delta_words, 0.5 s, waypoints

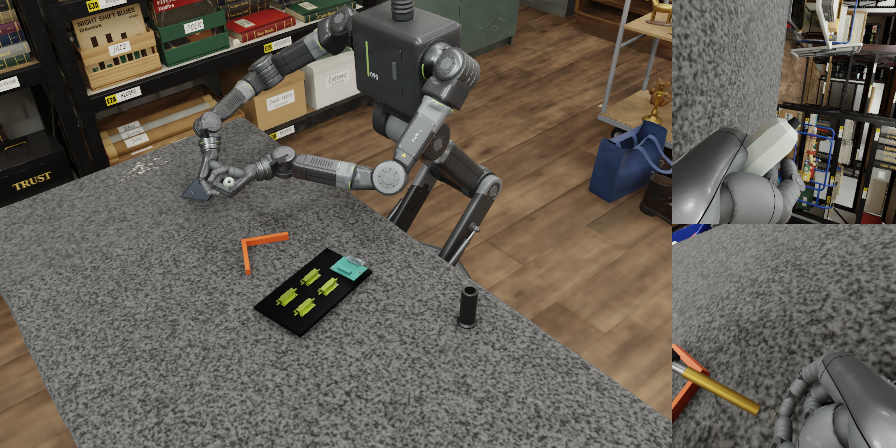R -389 1096 1591, 68 55 -49, -72 41 -56, 0, tips 18 39 105, 20 52 107, 7 45 62, -10 43 56, -22 42 51. L -400 939 1451, -90 -43 1, 28 -59 75, 0, tips 34 -65 102, 21 -41 64, 5 -39 65, -10 -35 60, -22 -33 58. Base. Camera 1155, -3 61 79, 100 5 0

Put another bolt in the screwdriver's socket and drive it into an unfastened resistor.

R up 4 near 4 tipnear 5 cw 13 tipleft 16 open 1t501511493i502489492m500499501r500500500l500500500 L left 1 up 1 tipright 1t500500500i500494494m500491496r499492494l500493492 B500500500
